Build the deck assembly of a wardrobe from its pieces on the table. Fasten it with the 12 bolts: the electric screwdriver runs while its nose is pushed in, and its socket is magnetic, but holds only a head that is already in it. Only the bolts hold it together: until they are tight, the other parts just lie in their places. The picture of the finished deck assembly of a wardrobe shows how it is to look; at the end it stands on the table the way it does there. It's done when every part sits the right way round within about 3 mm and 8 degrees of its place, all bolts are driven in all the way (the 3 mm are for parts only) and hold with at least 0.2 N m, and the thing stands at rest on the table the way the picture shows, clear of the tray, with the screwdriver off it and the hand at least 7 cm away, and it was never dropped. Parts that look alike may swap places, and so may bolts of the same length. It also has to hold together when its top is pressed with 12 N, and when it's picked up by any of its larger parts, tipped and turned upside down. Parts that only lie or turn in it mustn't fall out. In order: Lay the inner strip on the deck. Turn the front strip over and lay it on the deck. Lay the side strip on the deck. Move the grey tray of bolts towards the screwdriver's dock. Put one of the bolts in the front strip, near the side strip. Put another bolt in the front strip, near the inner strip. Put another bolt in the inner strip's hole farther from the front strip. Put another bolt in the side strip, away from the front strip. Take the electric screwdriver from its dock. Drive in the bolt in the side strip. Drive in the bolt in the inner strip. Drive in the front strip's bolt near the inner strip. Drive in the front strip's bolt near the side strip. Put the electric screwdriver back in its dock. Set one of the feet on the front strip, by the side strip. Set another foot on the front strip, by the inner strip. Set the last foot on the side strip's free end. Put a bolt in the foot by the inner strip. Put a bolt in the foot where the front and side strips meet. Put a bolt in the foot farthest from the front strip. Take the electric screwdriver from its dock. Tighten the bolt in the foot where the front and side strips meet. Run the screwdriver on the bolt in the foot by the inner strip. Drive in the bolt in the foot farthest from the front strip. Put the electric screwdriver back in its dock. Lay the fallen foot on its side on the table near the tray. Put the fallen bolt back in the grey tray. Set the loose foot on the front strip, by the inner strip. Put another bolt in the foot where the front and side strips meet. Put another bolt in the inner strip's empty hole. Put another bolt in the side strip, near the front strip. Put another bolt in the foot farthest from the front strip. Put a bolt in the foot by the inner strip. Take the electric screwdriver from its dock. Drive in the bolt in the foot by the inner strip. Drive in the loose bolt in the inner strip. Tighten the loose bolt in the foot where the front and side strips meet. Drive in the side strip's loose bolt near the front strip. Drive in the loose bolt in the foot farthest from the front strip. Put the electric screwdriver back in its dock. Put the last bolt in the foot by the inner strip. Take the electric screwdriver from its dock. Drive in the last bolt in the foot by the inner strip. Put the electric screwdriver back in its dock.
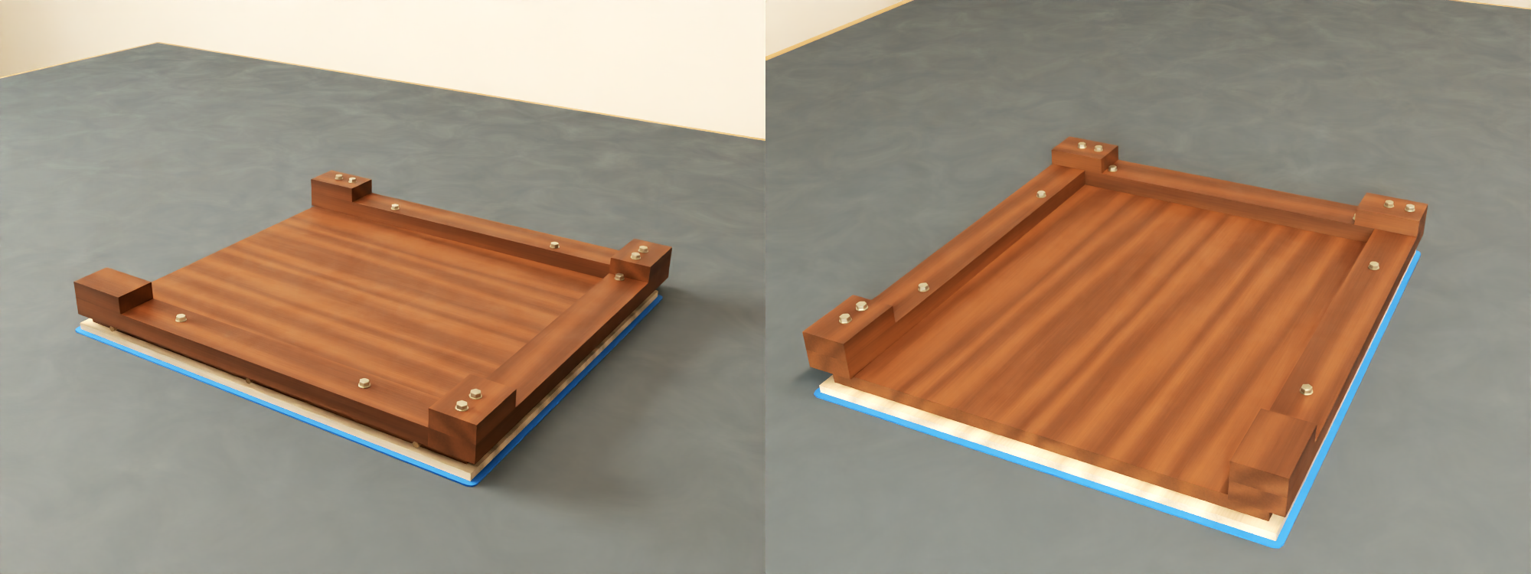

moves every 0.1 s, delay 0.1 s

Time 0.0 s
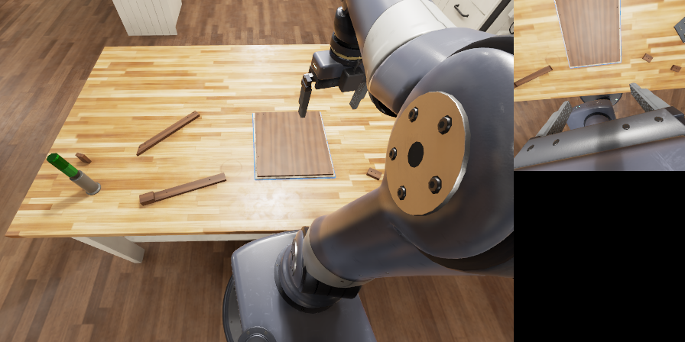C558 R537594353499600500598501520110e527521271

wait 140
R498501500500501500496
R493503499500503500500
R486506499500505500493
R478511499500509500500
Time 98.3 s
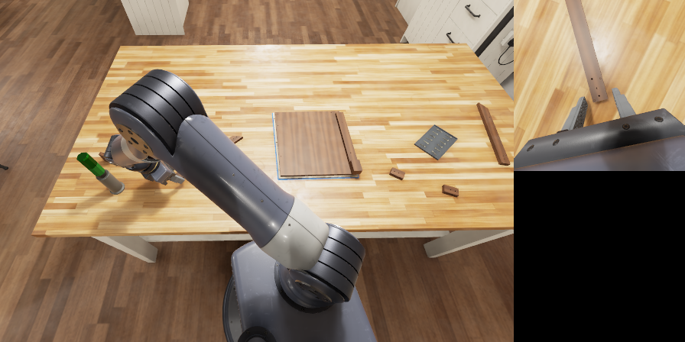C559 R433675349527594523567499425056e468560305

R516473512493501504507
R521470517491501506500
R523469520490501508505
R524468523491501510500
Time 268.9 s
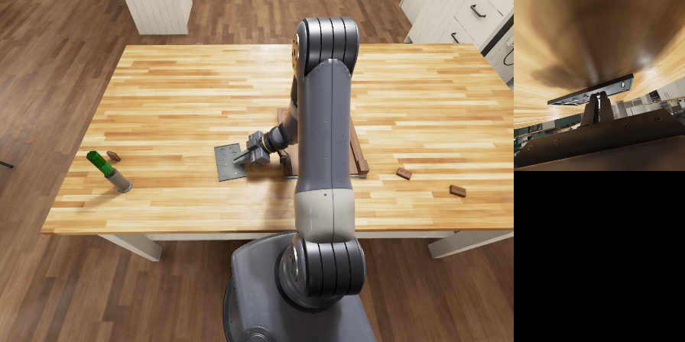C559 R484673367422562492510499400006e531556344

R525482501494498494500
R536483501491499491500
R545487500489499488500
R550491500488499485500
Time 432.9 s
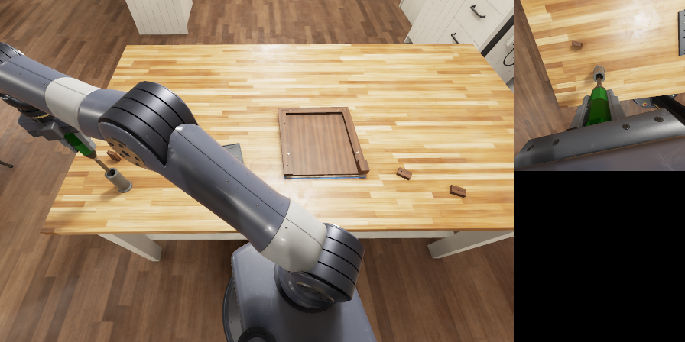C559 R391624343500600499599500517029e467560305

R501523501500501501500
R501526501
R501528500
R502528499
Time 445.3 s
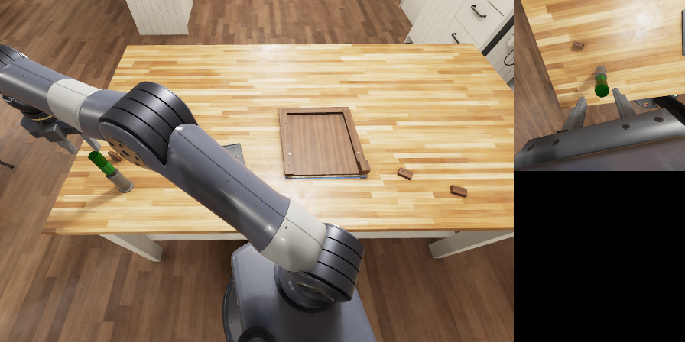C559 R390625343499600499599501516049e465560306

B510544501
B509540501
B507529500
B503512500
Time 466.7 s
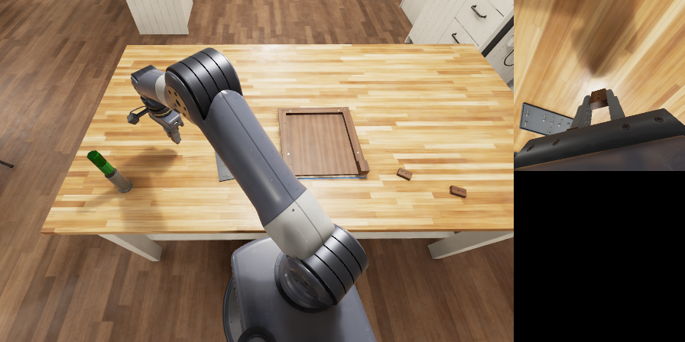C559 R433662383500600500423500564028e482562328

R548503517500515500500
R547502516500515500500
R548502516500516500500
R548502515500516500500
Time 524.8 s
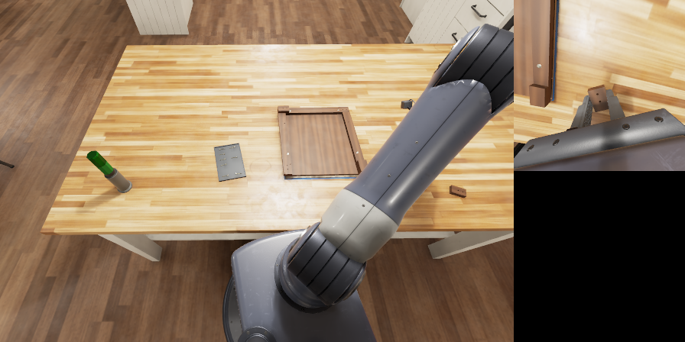C559 R621664371501600500589500546028e579550322

R479499535501537500500
R480500535501537500500
R480499537501538500500
R479498537501538500500
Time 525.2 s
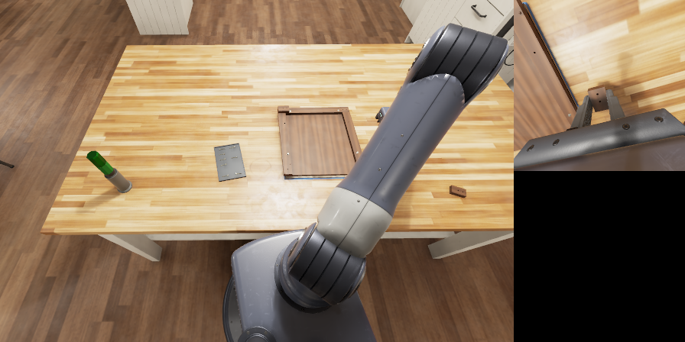C559 R612664387500600499600500492028e574554330

R480497537501537500500
R480496537501538501500
R479496536501538501500
R479496535501537500500
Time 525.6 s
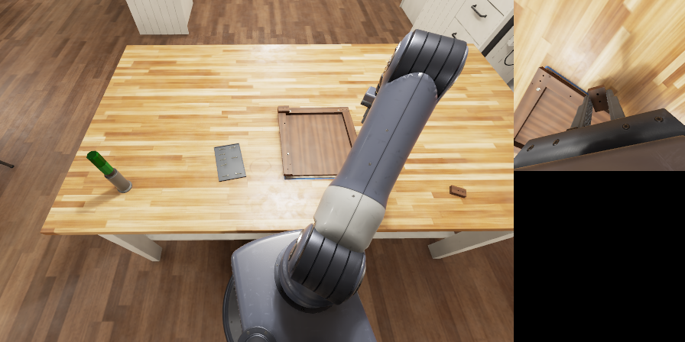C559 R603663403500600500580500439028e569560338

R479496535500537500500
R481496534500536500500
R481497534501535500500
R483500531501531500500
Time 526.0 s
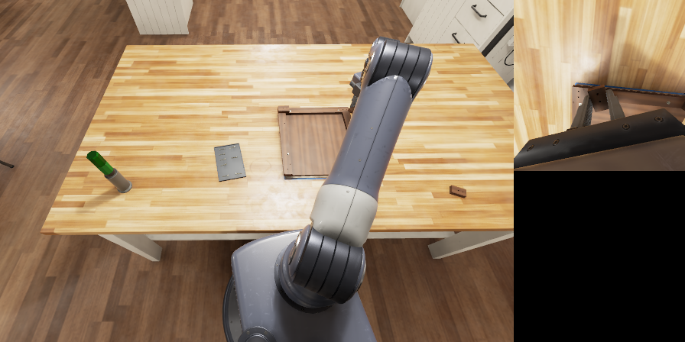C559 R594661419500600499536499407028e565568346

R488505523501524500500
R492510515501517500500
R495513507501509500500
R497513501500503500500
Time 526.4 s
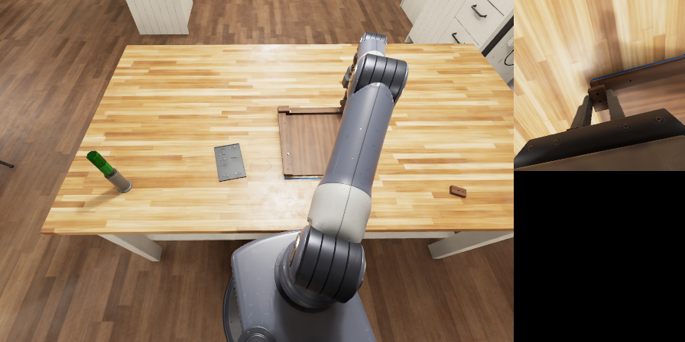C559 R589665428500600500504500400028e562579352

R499510499
R500506499
R500502499
hold
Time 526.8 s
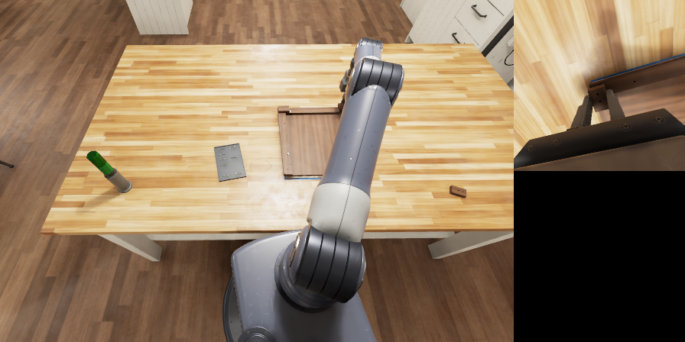C559 R589669428500600500503500400028e562581353

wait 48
R500500499
R500501499
R501502499
R501502499
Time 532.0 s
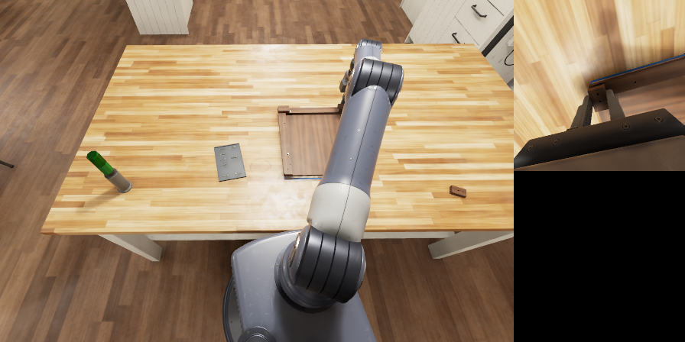C559 R589669428500600500503500400028e562582353

R500503499
R500504499
hold
hold
hold
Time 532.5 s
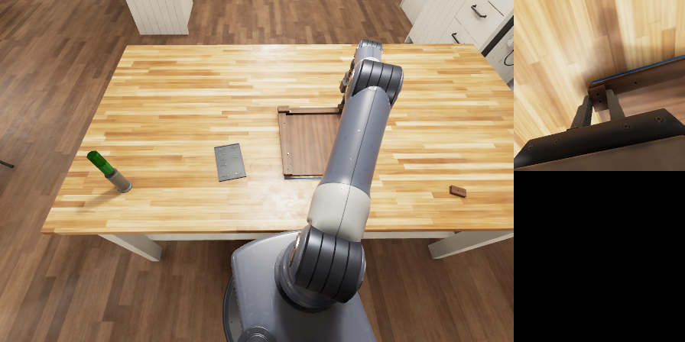C559 R589670428499600500503500400028e563582353

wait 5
R500502499
R500501498
R500499499
R499498499
hold
hold
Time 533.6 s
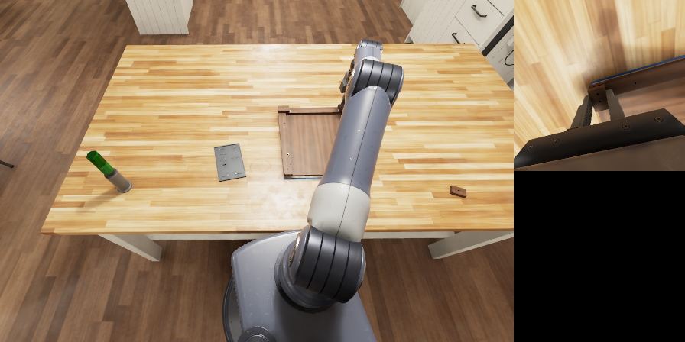C559 R589670428500600499503499400028e562582353

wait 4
R501500499501499500500
hold
R501501499
R500502499
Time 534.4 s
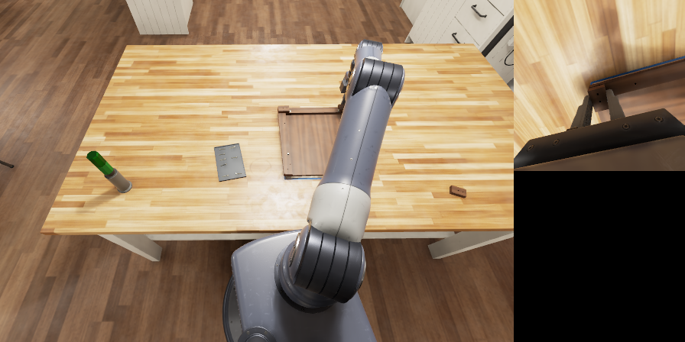C559 R589670428499600500504500400028e563581353

hold
hold
hold
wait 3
R500500499500500500514
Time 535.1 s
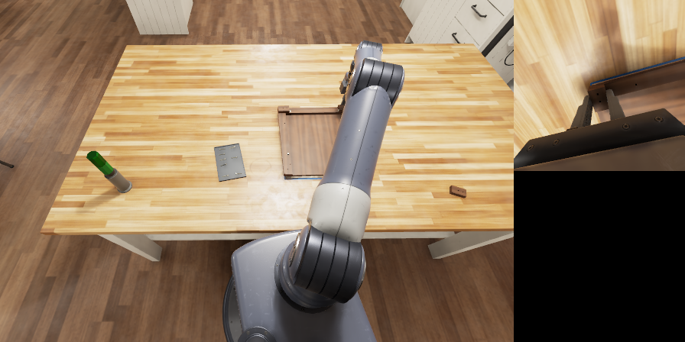C559 R589670428500600500504500400028e563582353

R500499499500500500511
R500498499
R500497499
hold
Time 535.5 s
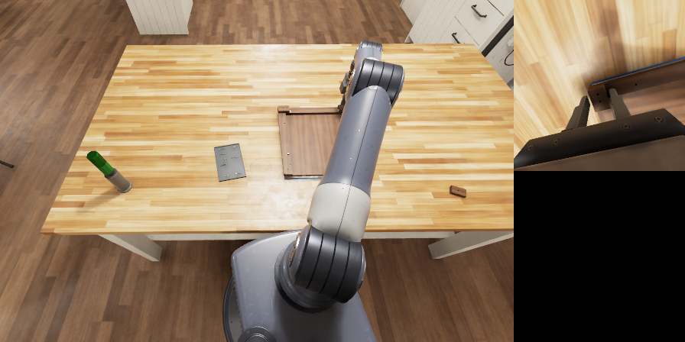C559 R589670428500600500504500400039e563582353

R500496499
R500493499501500500515
R500488498
R499484498500500500525
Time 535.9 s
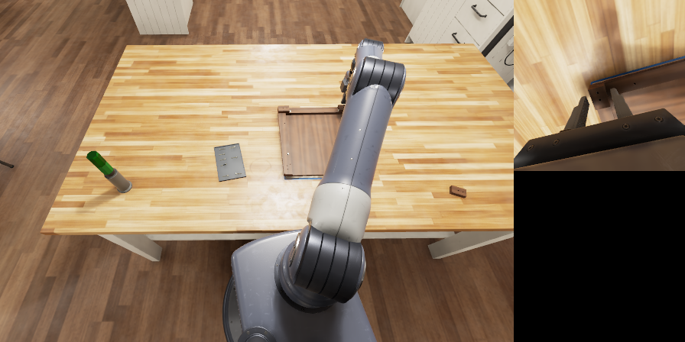C559 R590668428500600501504501400047e563581352

R499481499
R499480500
R499482499
R499485499
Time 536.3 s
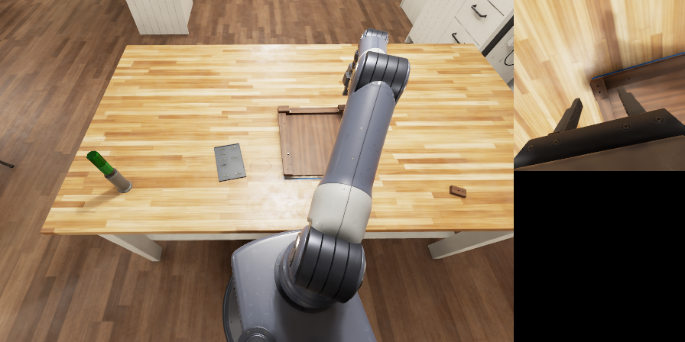C559 R589660428500600501504501400068e562577351

R500488500
R500493500
R500497499
hold
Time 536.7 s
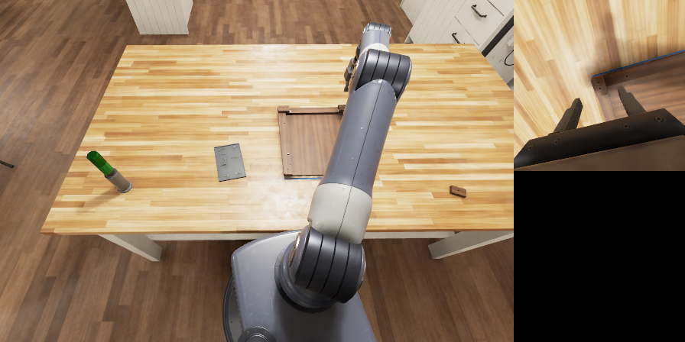C559 R589657428500600501504501400068e562575350

hold
R500499499
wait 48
R503499495
R507499490500501500503
R514498483500502500500
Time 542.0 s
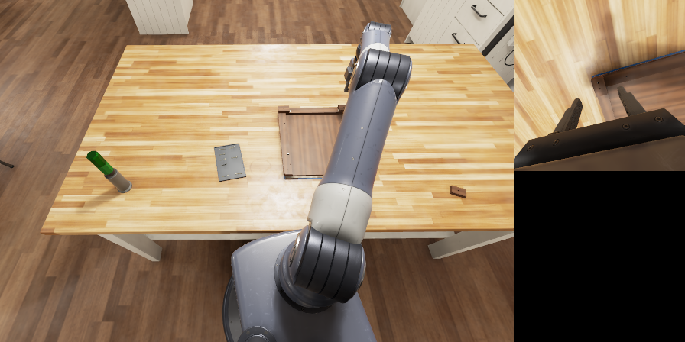C559 R590656427500600500504500400068e562574349

R521499476500503500497
R528500469500504500500
R532500465500504500497
R533501464500505500500
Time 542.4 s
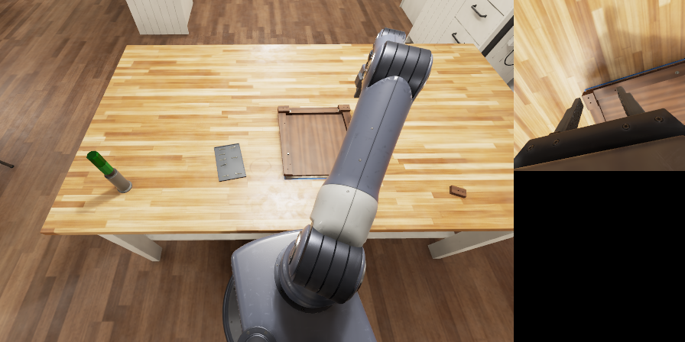C559 R599657417499600500499500400065e566568345

R534503462500505500500
R532503463500505500500
R531501463500505500500
R531501461499505500500
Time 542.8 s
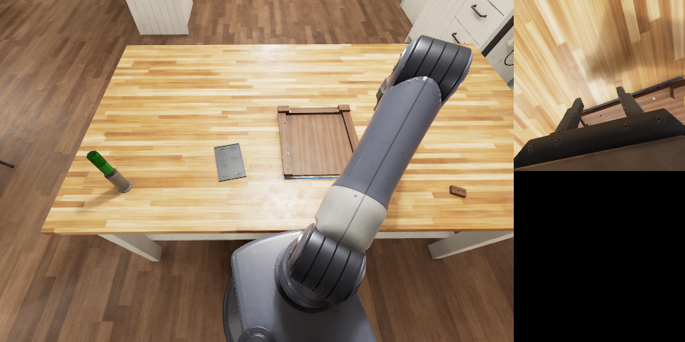C559 R613658402499600501492501400064e574562337

R531501460499505499503
R531503461500505499500
R532503462500504500494
R534504462500504500500
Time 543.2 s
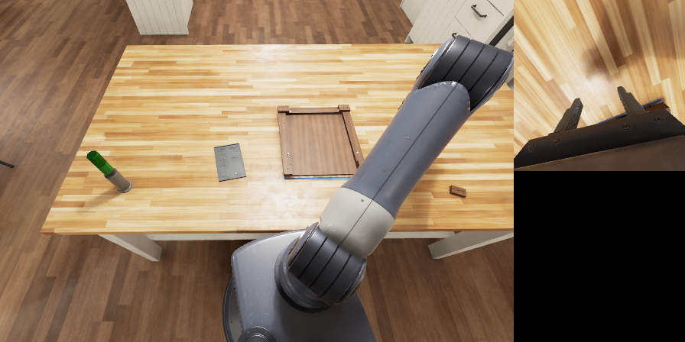C559 R629659383500600501483501401067e582557326

R535504463500505500495
R534503462499505500500
R532502462499505500500
R532502462500505499500
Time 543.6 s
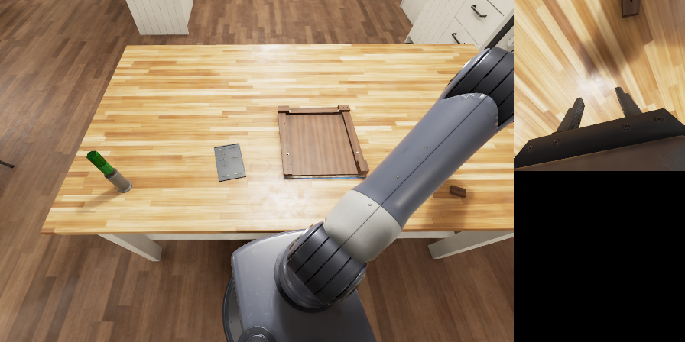C559 R644661367499600500477500403060e591558319

R532503462500505499500
R532502462500505500503
R530501463500505500500
R528501467499504499500
